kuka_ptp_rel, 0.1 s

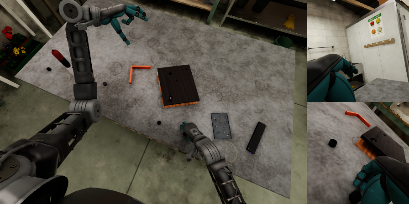R joints -7 34 -33 124 21 -61 4, 367 -101 15, 0 0 -100, 76 65 0, 38, tips 15 21 124, 24 74 126, 6 74 125, -10 40 66. L joints 36 14 20 90 72 -91 -24, 609 271 352, 15 -69 -71, -72 41 -56, 96, tips 15 11 123, 23 -106 124, 6 -105 125, -10 -40 66. Torso joints 358. Base. Camera 211 22 736, 33 14 -93, 40 -92 0

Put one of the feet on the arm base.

R: GRIP(27.1)
R: SET_index({index_x 0.1, index_y -1.2, index_z 0.1})
